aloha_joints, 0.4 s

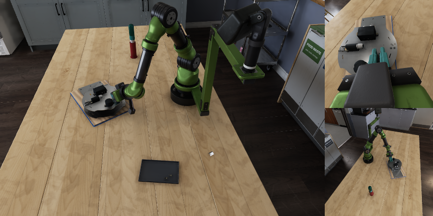R joints -42 30 -8 129 -92 65 136, 367 35 75, 49 -67 -55, -81 -59 0, 11. Camera 250 957 765, -9 -75 -65, -99 13 0
[-0.733, 0.517, -0.136, 2.246, -1.610, 1.133, 2.368, 0.12]

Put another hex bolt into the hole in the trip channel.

[-0.876, 0.695, -0.193, 2.215, -1.738, 1.365, 2.481, 0.12]
